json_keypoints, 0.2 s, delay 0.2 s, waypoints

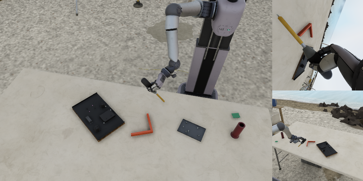R 546 -405 159, 5 -78 -62, 100 8 -2, 28, tips 13 20 104, 16 60 105, 4 60 105, -11 60 102. Base. Camera 1403 -291 1125, -64 -15 -76, -22 98 -1
{"arm": {"points": [540.5, -311.2, 234.0, 522.1, -406.5, 159.6, 569.8, -402.9, 158.6], "thumb": [13.5, 19.6, 104.2], "index": [16.1, 60.1, 105.2], "middle": [3.6, 60.1, 104.9], "ring": [-10.6, 60.5, 102.3]}, "base": [0.0, 0.0, 0.000]}

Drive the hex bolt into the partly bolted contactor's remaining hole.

{"arm": {"points": [499.0, -294.5, 200.5, 530.3, -409.7, 179.4, 561.2, -396.1, 178.1], "thumb": [13.5, 55.6, 88.2], "index": [16.7, 37.1, 97.1], "middle": [3.6, 49.1, 101.5], "ring": [-10.5, 55.6, 101.2]}, "base": [0.1, 0.0, 0.000]}
